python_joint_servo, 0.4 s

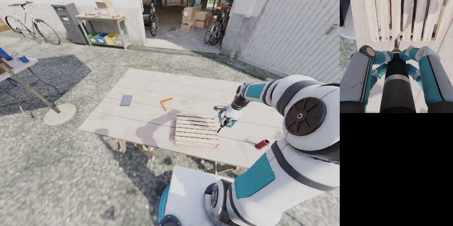R joints 7 8 120 2 52 38, 490 -49 980, 1 2 -100, 68 -73 -1, 29, tips 0 -22 145, 22 -7 145, 13 18 145, -13 18 144, -21 -7 145. Torso joints 637. Base. Head 13 51. Camera 15 203 1578, 61 14 -78, 22 -97 0
arm.servo_j([0.130, 0.137, 2.091, 0.035, 0.905, 0.672])
arm.gripper.move(0.029)
arm.move_thumb(0.000, -0.022, 0.145)
arm.move_index(0.022, -0.007, 0.145)
arm.move_middle(0.013, 0.018, 0.145)
arm.move_ring(-0.013, 0.018, 0.144)
arm.move_little(-0.021, -0.007, 0.145)
torso.move(0.637)
base.move(0.000, 0.000, 0.000)
head.move(0.224, 0.893)

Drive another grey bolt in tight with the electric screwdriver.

arm.servo_j([0.130, 0.145, 2.096, 0.035, 0.891, 0.671])
arm.gripper.move(0.014)
arm.move_thumb(0.002, 0.004, 0.128)
arm.move_index(-0.015, 0.010, 0.113)
arm.move_middle(-0.009, -0.016, 0.112)
arm.move_ring(0.011, -0.012, 0.114)
arm.move_little(0.012, 0.003, 0.121)
